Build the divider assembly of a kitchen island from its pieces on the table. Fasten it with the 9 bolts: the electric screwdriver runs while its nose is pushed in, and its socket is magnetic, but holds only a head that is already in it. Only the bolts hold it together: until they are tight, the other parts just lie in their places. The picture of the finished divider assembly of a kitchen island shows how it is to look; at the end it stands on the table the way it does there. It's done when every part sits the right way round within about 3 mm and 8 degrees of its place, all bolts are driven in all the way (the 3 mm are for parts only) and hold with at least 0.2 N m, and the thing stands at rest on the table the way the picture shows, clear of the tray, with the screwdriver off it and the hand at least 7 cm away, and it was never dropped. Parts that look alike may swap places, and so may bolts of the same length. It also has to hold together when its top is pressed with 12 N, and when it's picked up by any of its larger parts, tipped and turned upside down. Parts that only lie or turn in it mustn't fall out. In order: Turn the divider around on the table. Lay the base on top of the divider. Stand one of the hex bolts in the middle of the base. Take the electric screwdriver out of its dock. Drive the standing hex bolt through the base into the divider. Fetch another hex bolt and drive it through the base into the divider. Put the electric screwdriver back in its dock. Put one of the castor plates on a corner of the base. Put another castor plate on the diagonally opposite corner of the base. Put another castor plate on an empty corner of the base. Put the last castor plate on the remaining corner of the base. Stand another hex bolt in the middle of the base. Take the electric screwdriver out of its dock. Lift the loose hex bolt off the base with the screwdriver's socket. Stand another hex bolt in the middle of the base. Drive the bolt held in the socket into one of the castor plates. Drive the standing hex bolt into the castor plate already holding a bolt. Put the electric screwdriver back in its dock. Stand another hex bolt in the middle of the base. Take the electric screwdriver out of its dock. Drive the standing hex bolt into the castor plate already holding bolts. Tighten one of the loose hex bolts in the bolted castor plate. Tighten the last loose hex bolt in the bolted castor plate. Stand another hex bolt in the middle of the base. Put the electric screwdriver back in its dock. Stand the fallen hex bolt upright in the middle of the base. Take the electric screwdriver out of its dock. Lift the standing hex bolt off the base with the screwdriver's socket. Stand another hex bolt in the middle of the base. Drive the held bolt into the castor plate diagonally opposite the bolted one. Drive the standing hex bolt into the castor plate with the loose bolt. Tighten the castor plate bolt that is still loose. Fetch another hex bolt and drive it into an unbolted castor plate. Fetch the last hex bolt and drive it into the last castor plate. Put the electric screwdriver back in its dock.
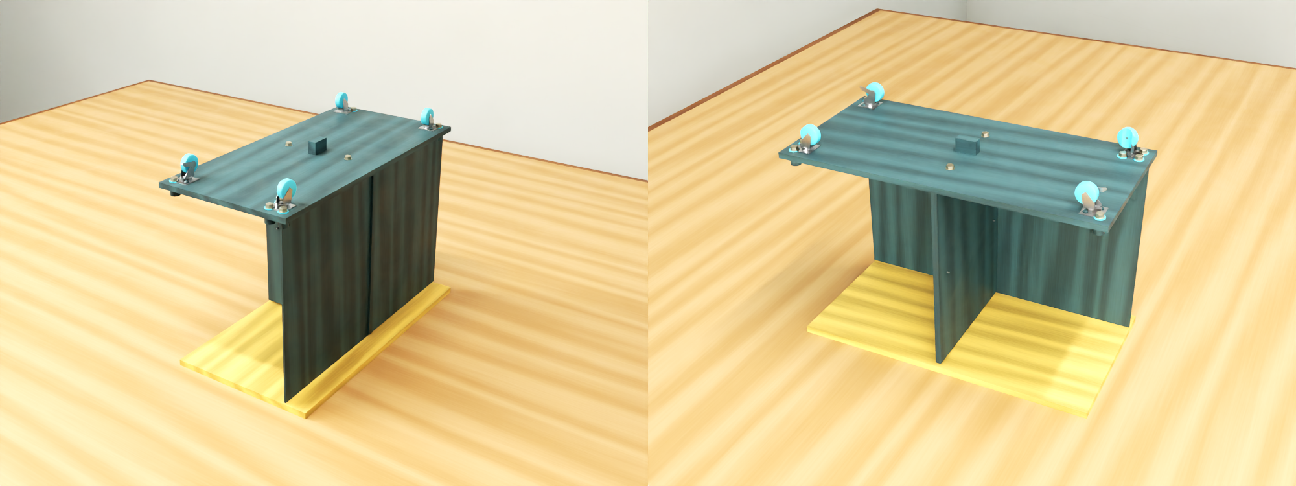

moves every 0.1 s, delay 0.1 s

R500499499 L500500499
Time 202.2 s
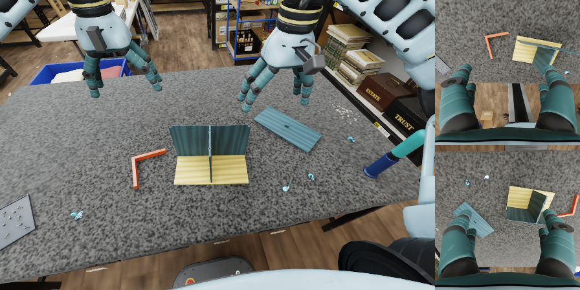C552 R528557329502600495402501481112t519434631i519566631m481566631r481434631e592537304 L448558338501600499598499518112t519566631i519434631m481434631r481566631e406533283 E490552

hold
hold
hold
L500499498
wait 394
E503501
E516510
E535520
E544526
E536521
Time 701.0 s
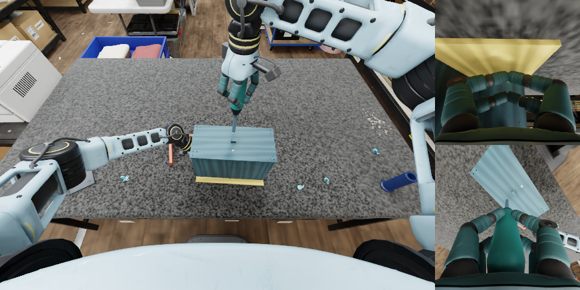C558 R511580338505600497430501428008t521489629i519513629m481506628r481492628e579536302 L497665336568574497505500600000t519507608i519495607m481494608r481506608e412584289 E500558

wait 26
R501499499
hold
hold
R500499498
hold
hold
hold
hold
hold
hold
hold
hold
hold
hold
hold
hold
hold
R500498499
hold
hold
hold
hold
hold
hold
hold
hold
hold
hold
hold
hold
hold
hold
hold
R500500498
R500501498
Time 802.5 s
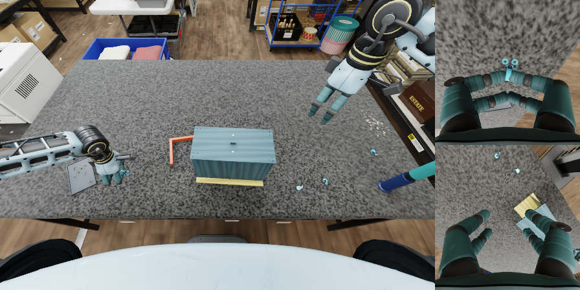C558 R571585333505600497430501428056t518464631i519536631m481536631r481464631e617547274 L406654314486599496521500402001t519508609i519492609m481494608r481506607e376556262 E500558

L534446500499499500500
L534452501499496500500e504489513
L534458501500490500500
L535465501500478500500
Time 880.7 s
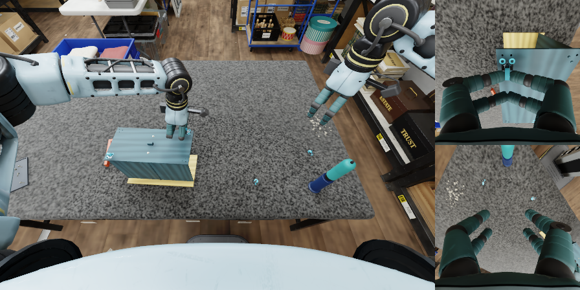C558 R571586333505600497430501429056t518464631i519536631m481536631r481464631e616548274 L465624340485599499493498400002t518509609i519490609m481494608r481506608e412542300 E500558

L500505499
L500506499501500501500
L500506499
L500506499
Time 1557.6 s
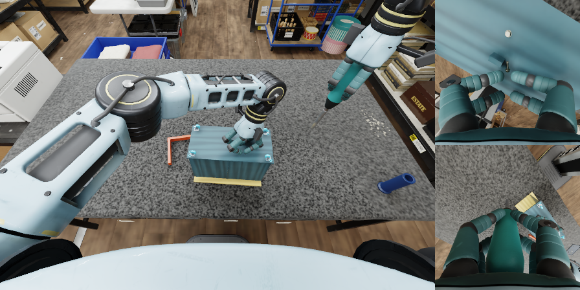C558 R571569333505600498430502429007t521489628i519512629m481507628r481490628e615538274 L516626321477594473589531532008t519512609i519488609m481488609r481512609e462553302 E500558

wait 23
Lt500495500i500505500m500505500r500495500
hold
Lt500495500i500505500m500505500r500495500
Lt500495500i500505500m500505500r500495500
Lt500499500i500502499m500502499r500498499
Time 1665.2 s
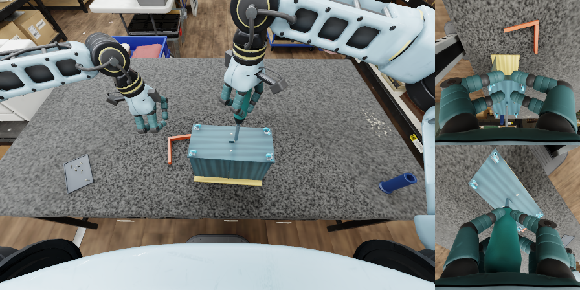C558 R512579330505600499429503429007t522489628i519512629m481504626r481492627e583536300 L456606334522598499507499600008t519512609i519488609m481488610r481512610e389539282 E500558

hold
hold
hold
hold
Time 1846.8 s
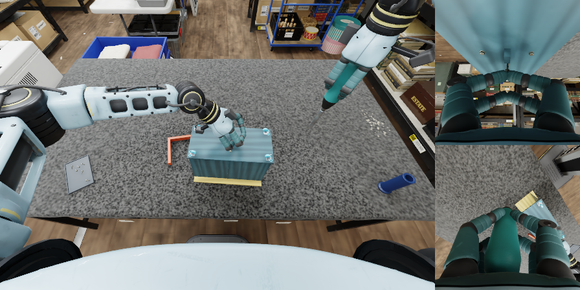C558 R569569334505600499430503428006t522489628i519512629m481504626r481492627e614539276 L520617330568574497506499600000t519506609i519493610m481494609r481506609e413558300 E500558

L498503499
L499503499
L499503499
hold
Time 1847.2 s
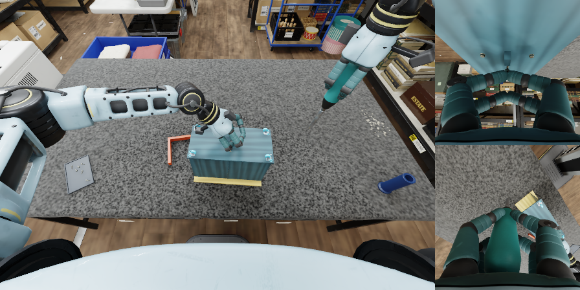C558 R569569334505600499430503428006t522489628i519512629m481504626r481492627e614539276 L520618330568574497506499600000t519506609i519493610m481494609r481506609e413558300 E500558

L499502498
L499502498
L499503498
hold
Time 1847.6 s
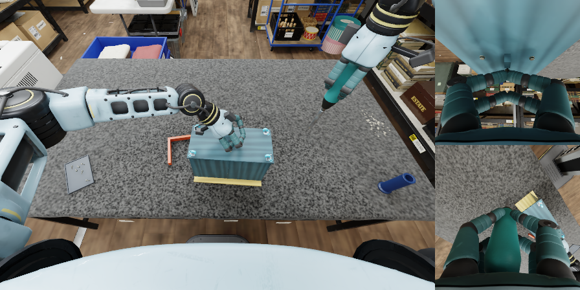C558 R569569334505600499430503428006t522489628i519512629m481504626r481492627e614539276 L520619330568574497506499600000t519506609i519493610m481494609r481506609e413559300 E500558

hold
hold
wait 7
L499500499
L498499499
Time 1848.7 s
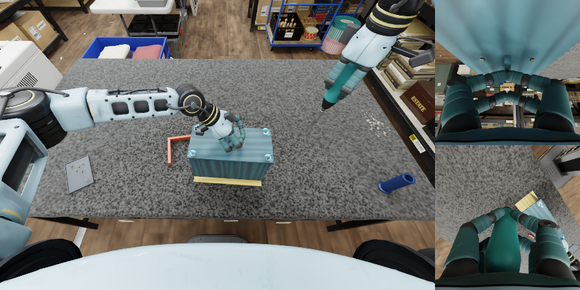C558 R569569334505600499430503428006t522489628i519512629m481504626r481492627e614539276 L520619330568574497506499600000t519506609i519493610m481494609r481506609e413559300 E500558

hold
hold
hold
hold
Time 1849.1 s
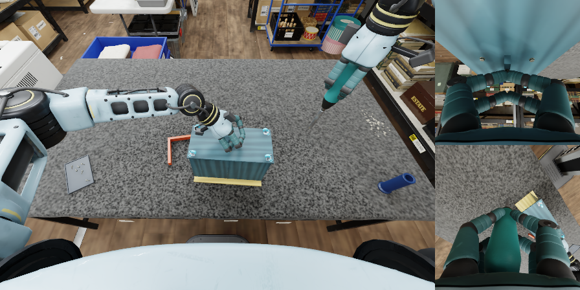C558 R569569334505600499430503428006t522489628i519512629m481504626r481492627e614539276 L519619330568574497506499600000t519506609i519493610m481494609r481506609e413559300 E500558

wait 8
L500499499
hold
hold
hold
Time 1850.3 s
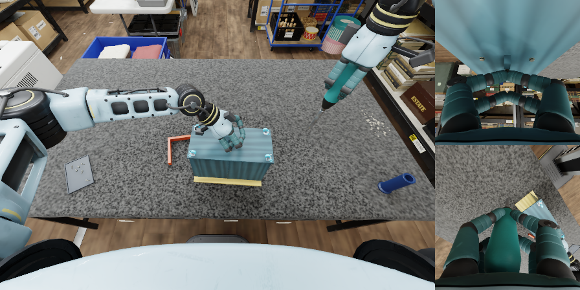C558 R569569334505600499430503428006t522489628i519512629m481504626r481492627e614539276 L520619330568574497506499600000t519506609i519493610m481494609r481506609e413559300 E500558

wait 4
Lm500505496r500495496
Lt500499499i500503498m500502499r500498499
Lt500504500i500497500m500496500r500504500
hold
hold
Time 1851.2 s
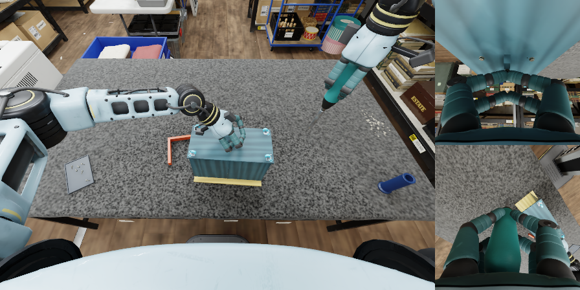C558 R569569334505600499430503428006t522489628i519512629m481504626r481492627e614539276 L520619330568574497506499600000t519506609i519493610m481493609r481507609e413559300 E500558

Lt500502500r500502500
hold
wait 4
L498498499
L497495499
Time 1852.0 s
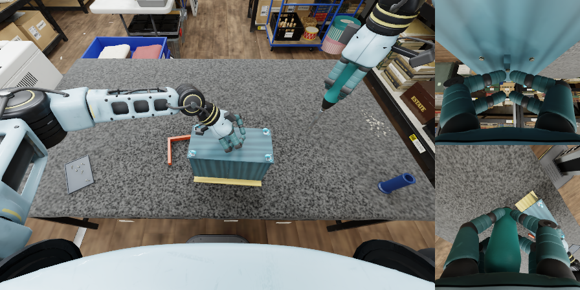C558 R569569334505600499430503428006t522489628i519512629m481504626r481492627e614539276 L520619330568574497506499600003t519510609i519491610m481490609r481510609e413559300 E500558

L495489499
L494483498i500499499m500499500
L497482498500501505500
L501486498500501511500t500501500r500501500
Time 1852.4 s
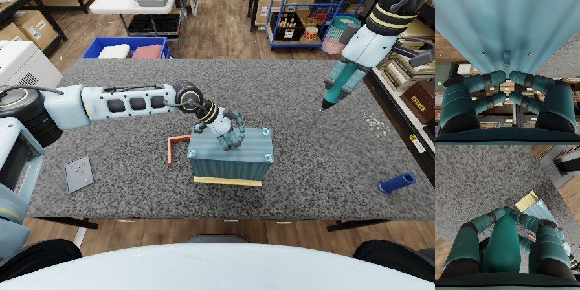C558 R569569334505600499430503428006t522489628i519512629m481504626r481492627e614539276 L519616330568574497506499600004t519510609i519490609m481490609r481510609e412558300 E500558

L505492498501501518500i500499500
L508496498501500521500i500499500m500499500
L508498499502500523500r500501500
L508498499502500524500t500501500i500499500m500499500
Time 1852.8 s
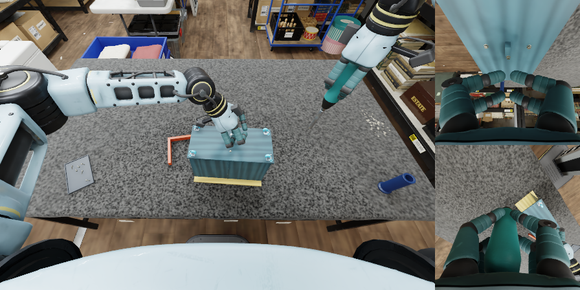C558 R569569334505600499430503428006t522489628i519512629m481504626r481492627e614539276 L520614330553585496507500600006t519511609i519489609m481489609r481511609e418551303 E500558

L508498498503500525500
L508498498503500524500i500499500m500499500r500501500
L508498497502500522500
L506498498502500519500
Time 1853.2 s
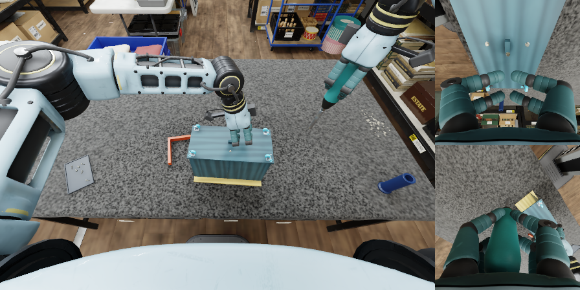C558 R569569334505600499430503428006t522489628i519512629m481504626r481492627e614539276 L521614330529596498507500600007t519512609i519488609m481488609r481512609e432544306 E500558

L504498498501500513500
hold
hold
hold
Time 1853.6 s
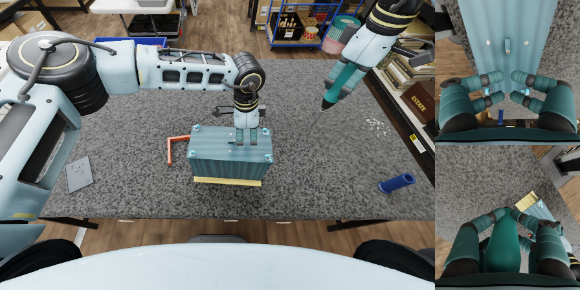C558 R569569334505600499430503428006t522489628i519512629m481504626r481492627e614539276 L522614330515599499507500600008t519512609i519488609m481488609r481512609e442541306 E500558

hold
hold
hold
hold
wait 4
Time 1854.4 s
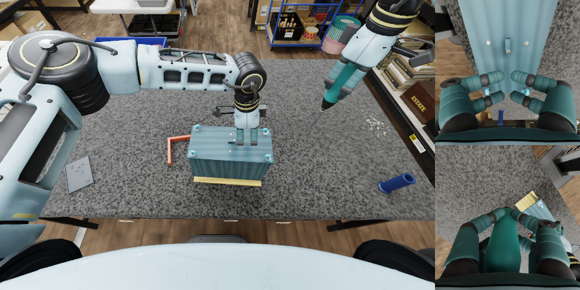C558 R569569334505600499430503428006t522489628i519512629m481504626r481492627e614539276 L522614330515599499507500600008t519512609i519488609m481488609r481512609e442541306 E500558

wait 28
R495498498 L496497499
R485498498 L488492500
R472498497 L476484501
R455498497 L462477502e467484496
R443498496e476492527 L451471503
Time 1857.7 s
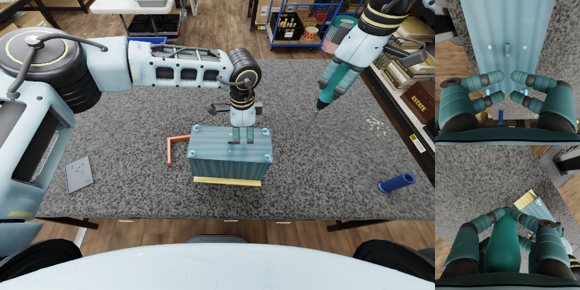C558 R564569333505600499430503428006t522489628i519512629m481504626r481492627e612538277 L518611330515599499507500600008t519512609i519488609m481488609r481512609e439539306 E500558

R435498496 L445469503
R433499495 L443470502
R433500495 L442475502
R435502495 L441481502
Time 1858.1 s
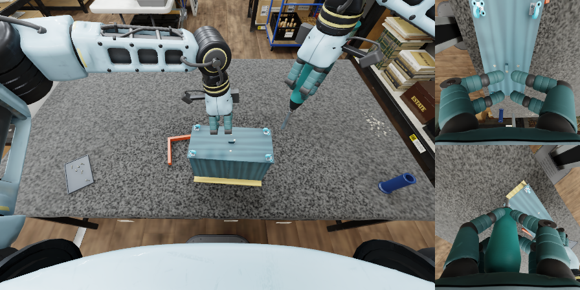C558 R545568333506600499430503428006t522489628i519512629m481504626r481492627e605536286 L502602331516599500507499600008t519512609i519488609m481488609r481512609e425533303 E500558

R441506496 L440489502500500500500
R448511496500501500500 L438497502500500499500
R454515497 L437505501500500498500
R459518498501502501500 L436512500499500497500
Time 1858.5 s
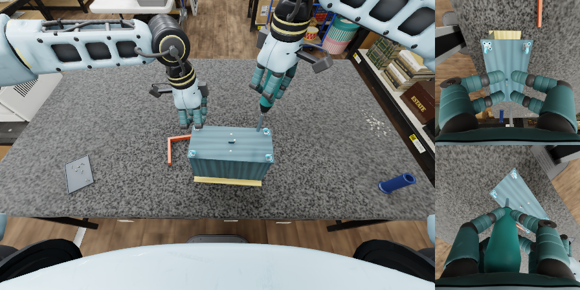C558 R526571332506600499430504429006t522489628i519512629m481504626r481492627e593534295 L483598332517599500507499600008t519512609i519488609m481488609r481512609e409532297 E500558

R466517498 L438518500499500497500
R473514498 L443521501500500497500
R484509498 L454518502
R492504498 L466513501500500499500
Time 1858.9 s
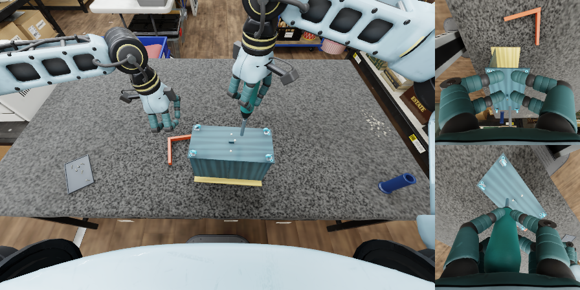C558 R516576332506600500429504430006t522489628i519512629m481504626r481492627e586535299 L464604333521598500507499600008t519512609i519488609m481488609r481512609e394537287 E500558

L480507500
hold
L497500499
hold
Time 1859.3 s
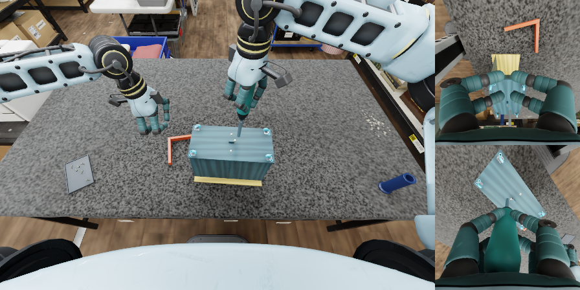C558 R514577332505600500429504430006t522489628i519512629m481504626r481492627e584536300 L457607334522598500507499600008t519512609i519488609m481488609r481512609e389540283 E500558

hold
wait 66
R499499497
R495500493
R493502491500500499500
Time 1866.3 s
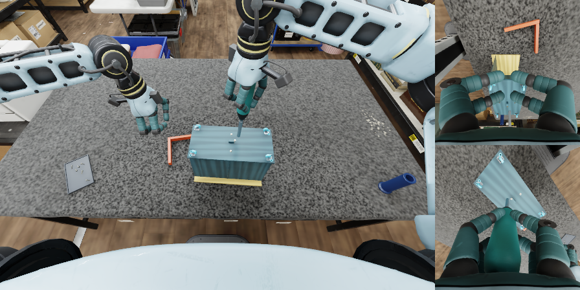C558 R514577332505600500429503430006t522489628i519512629m481504626r481492627e584536300 L457606334522598500507499600008t519512609i519488609m481488609r481512609e389540283 E500558

R494505493e496499501
R497505496
hold
R501501498
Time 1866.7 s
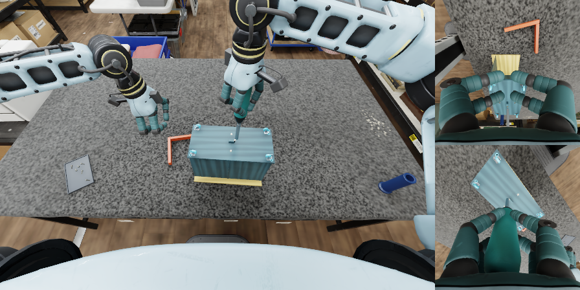C558 R512579330506600500429504430006t522489628i519512629m481504626r481492627e583535301 L457606334522598500507499600008t519512609i519488609m481488609r481512609e389539283 E500558

hold
hold
hold
hold
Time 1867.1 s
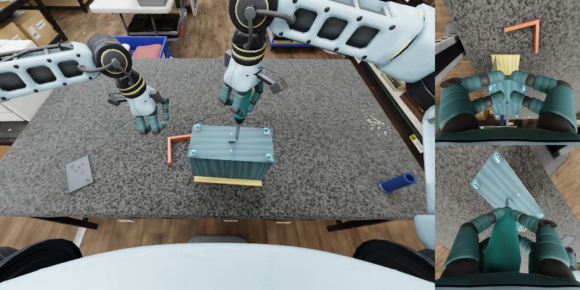C558 R512579330506600500429504430006t522489628i519512629m481504626r481492627e583535300 L457606334522598500507499600008t519512609i519488609m481488609r481512609e389539283 E500558

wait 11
R499499499
hold
R499500498
hold
hold
hold
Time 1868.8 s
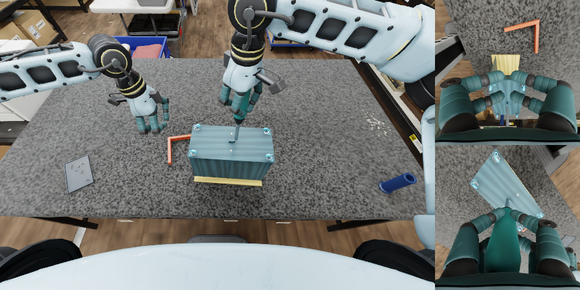C558 R512580330506600500429504430006t522489628i519512629m481504626r481492627e583536301 L457606334522598500507499600008t519512609i519488609m481488609r481512609e389539283 E500558

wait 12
R500499499
hold
hold
hold
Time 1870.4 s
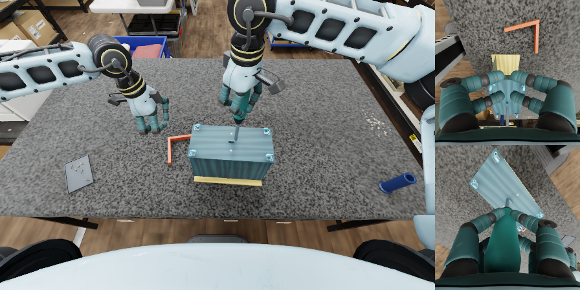C558 R512580330506600500429504430006t522489628i519512629m481504626r481492627e583536301 L457606334522598500507499600008t519512609i519488609m481488609r481512609e389539283 E500558

hold
hold
hold
hold
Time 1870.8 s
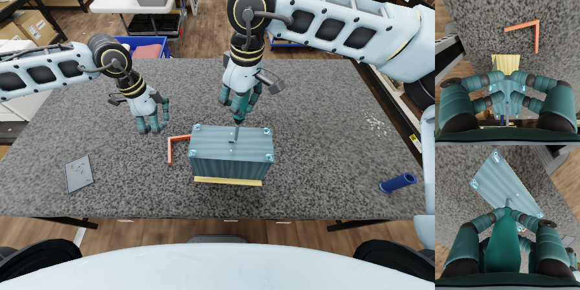C558 R512580330506600500429504430006t522489628i519512629m481504626r481492627e583536301 L457606334522598500507499600008t519512609i519488609m481488609r481512609e389539283 E500558

hold
hold
hold
hold
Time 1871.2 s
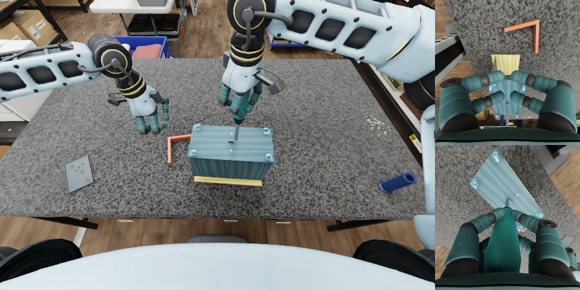C558 R512580330506600500429504430006t522489628i519512629m481504626r481492627e583536301 L457606334522598500507499600008t519512609i519488609m481488609r481512609e389539283 E500558

hold
hold
hold
hold
